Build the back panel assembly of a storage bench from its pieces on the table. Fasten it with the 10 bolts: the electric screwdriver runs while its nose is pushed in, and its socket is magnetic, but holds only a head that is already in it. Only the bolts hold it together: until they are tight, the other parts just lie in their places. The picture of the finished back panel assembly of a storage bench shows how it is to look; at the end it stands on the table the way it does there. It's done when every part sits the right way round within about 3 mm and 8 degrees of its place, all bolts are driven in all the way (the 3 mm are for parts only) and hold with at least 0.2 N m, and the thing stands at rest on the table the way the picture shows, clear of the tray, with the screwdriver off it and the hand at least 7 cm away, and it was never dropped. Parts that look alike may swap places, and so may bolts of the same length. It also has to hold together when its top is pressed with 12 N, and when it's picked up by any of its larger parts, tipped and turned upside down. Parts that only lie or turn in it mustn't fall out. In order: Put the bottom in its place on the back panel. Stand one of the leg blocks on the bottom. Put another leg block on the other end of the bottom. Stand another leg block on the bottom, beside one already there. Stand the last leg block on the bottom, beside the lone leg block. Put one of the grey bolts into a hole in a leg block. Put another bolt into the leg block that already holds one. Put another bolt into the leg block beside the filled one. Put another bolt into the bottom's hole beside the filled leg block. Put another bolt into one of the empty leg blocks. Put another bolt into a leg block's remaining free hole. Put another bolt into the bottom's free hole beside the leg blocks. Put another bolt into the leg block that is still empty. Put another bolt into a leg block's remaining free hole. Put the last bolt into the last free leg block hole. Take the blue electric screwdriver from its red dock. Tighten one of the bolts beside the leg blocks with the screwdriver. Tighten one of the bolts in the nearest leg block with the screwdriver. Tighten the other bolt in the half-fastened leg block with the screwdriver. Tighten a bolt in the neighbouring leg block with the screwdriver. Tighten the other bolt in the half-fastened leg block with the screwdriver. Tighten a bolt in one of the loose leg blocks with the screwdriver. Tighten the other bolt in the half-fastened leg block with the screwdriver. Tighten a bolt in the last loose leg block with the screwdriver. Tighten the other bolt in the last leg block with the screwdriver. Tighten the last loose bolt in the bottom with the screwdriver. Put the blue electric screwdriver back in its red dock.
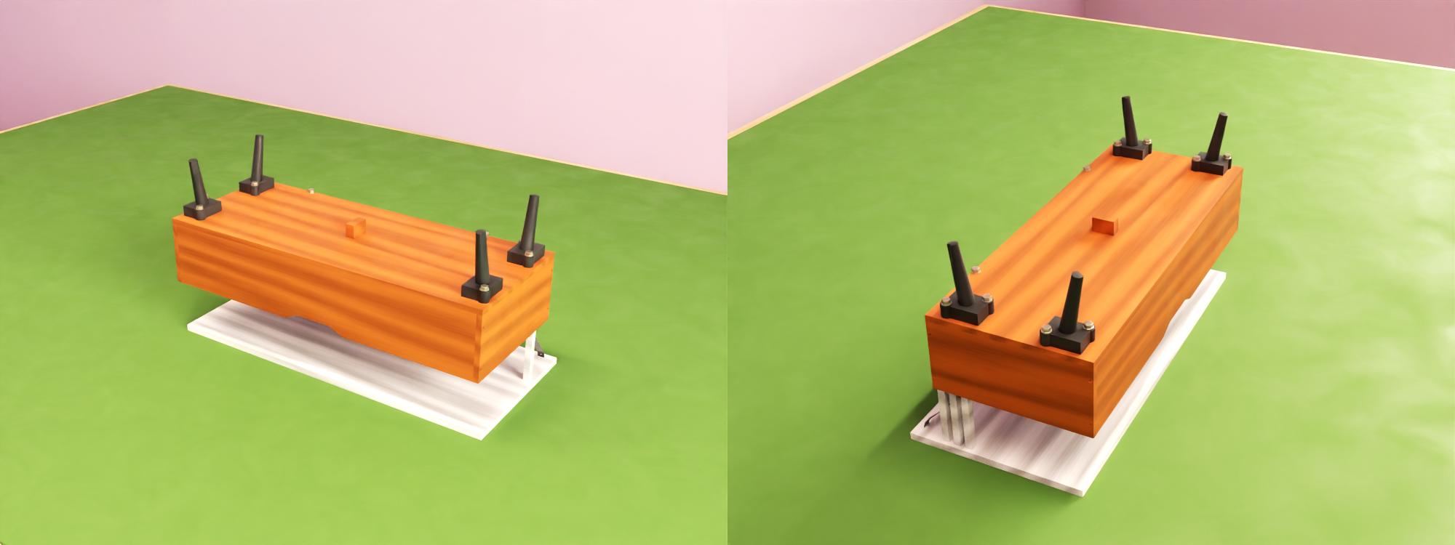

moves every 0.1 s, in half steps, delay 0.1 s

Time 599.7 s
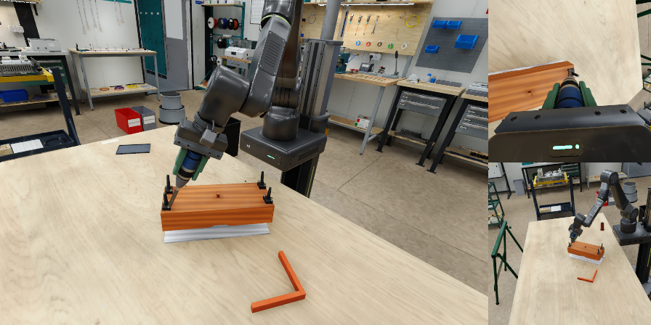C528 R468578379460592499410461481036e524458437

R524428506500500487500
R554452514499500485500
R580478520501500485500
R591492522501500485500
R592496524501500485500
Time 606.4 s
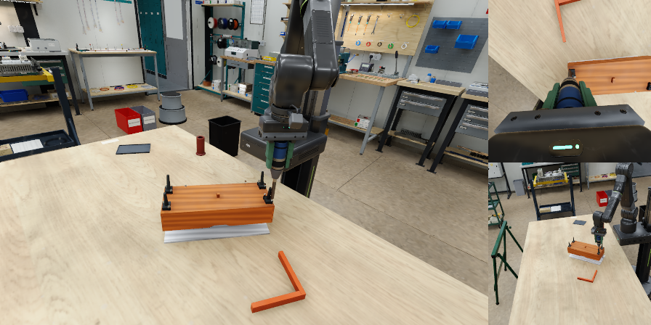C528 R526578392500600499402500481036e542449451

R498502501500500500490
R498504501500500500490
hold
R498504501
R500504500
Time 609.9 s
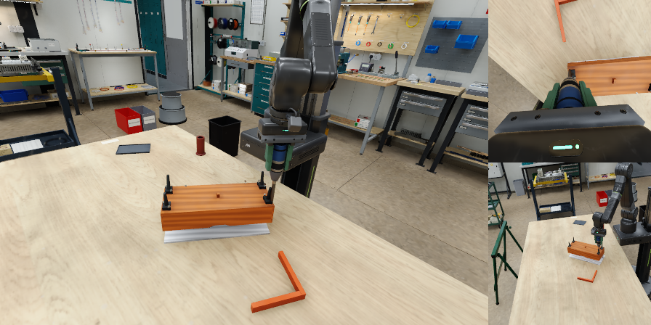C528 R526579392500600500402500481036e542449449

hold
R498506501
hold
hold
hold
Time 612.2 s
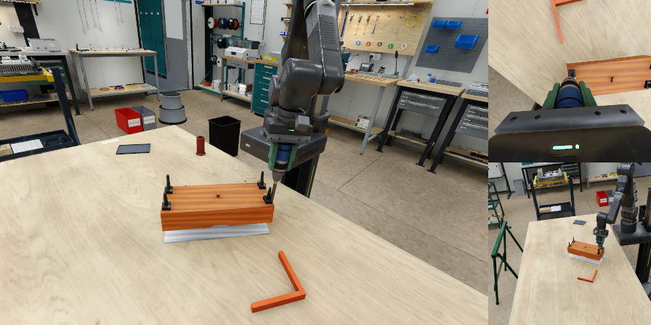C528 R529580394488599493403487482036e547448453

R524506519485498529500
R524506519486498526500
R521506516490500519500
R513492508
R503476501501500497500
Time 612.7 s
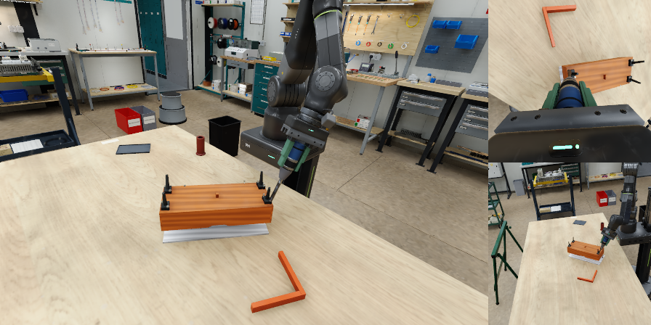C528 R535581398466592480408463485036e553448455

R492458496507500489500
R484446491511500479500
R475442490516500473500
R467446491517500470500
R459462498515500471500
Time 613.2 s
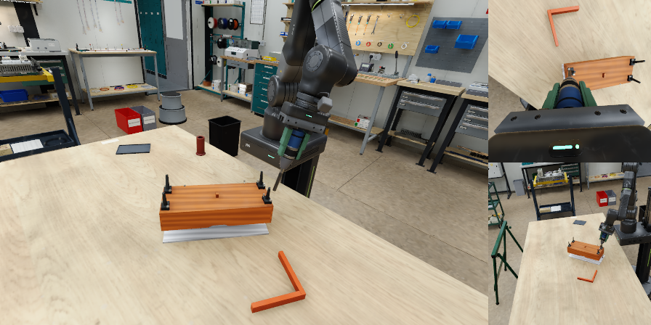C528 R532570396479597488404477482036e547445464

R451480505514500474500
R456492507510500481500
R470496505507500491500
R486498503503500497500
hold
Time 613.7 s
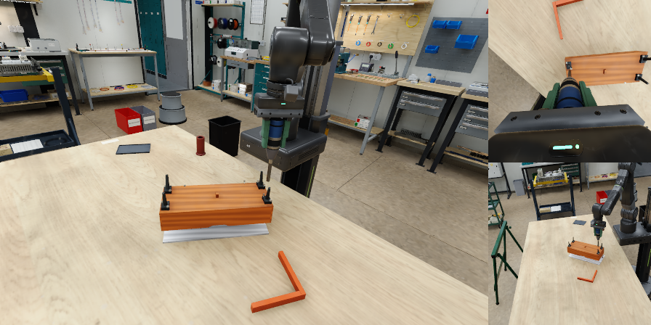C528 R522565396500600499402500481036e541445463

R499498503
hold
hold
hold
hold
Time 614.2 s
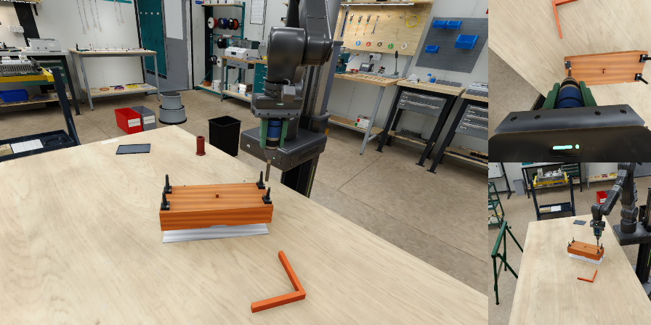C528 R521565396500600499402500481036e540445463

hold
hold
hold
hold
hold
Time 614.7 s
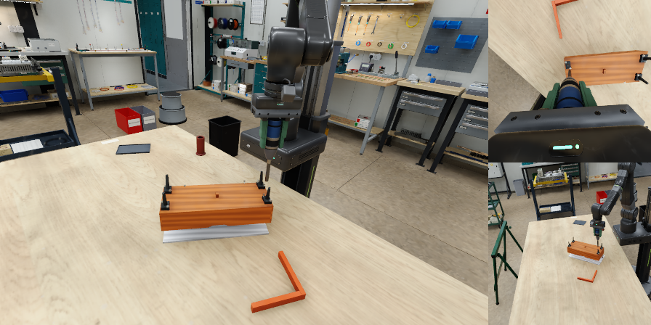C528 R521565396500600499402500481036e540445463

hold
hold
hold
hold
hold
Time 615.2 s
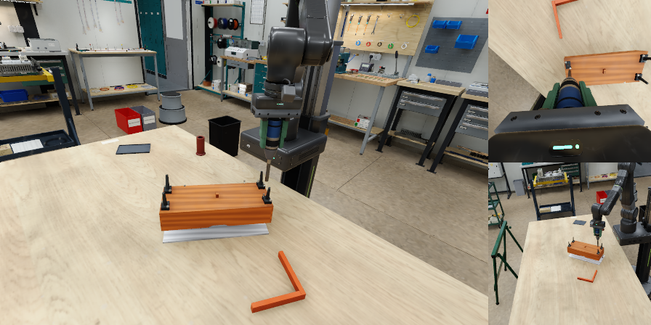C528 R521565396500600499402500481036e540445463

hold
hold
hold
hold
hold
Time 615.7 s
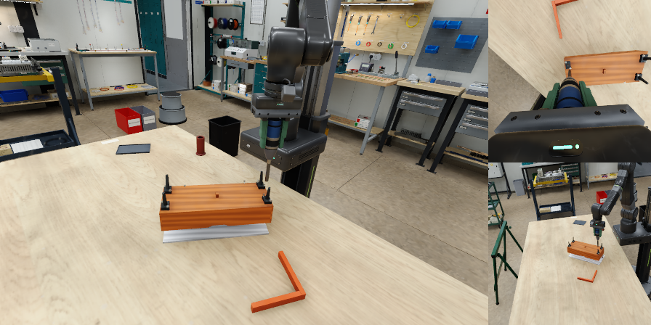C528 R521565396500600499402500481036e540445463

hold
R498506505
R493524511
R493536509
R497534503
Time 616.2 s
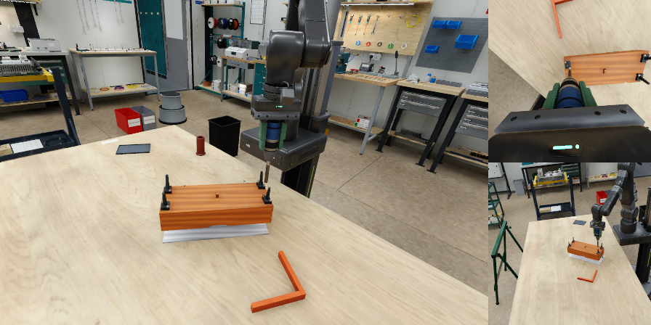C528 R521568397500600499402500481036e540445461

R500526500
R500516500
R500508500
R501506502
R499504503
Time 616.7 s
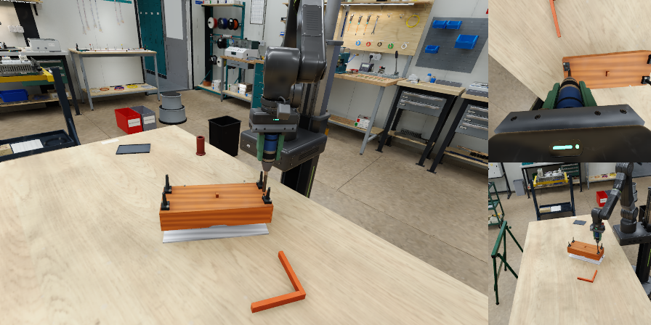C528 R520575397500600499402500481036e540447455

R499504503
R501504502
R501504502
R501502502
R501502502
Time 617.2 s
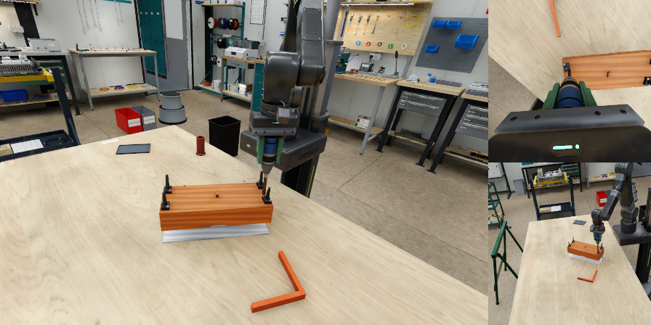C528 R521577397500600499402500481036e540448454

R500502500
hold
hold
hold
hold
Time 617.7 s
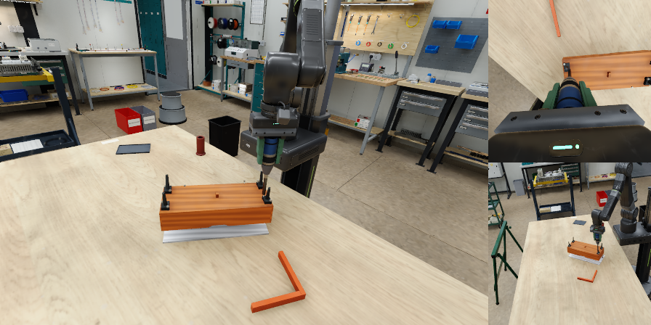C528 R521577397500600500402500481036e540448454

hold
R501504502
hold
R501504502
R501504502
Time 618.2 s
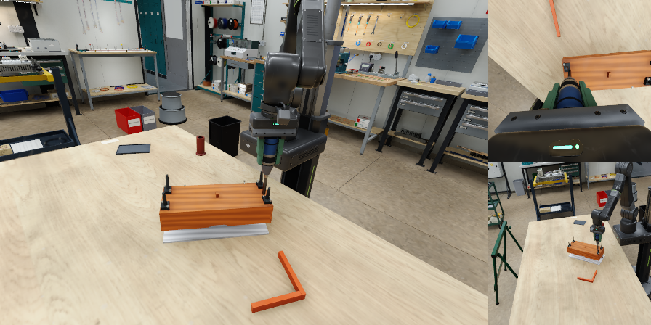C528 R521577397500600499402500481036e540448453

hold
R499504503
hold
R501506504
hold
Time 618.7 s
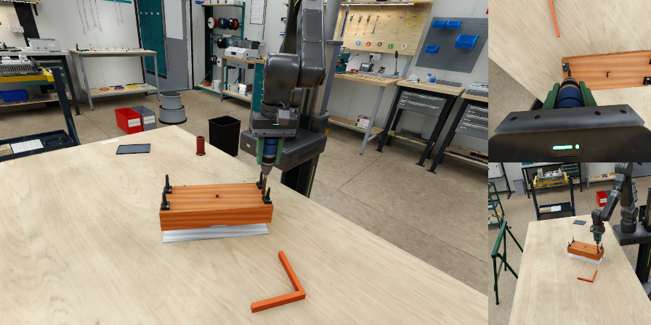C528 R520577397499600500402499481036e540448453

R499504498
hold
hold
R500504500
hold
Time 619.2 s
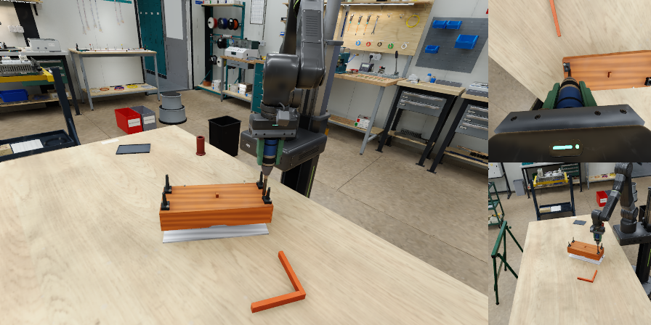C528 R521578397500600500402500481036e540448453

R500506500
hold
R498504501
hold
hold
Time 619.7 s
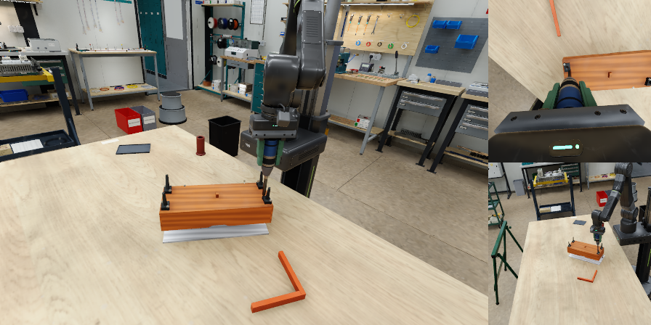C528 R521578397500600500402500481036e540448453

hold
hold
hold
R498504501
hold
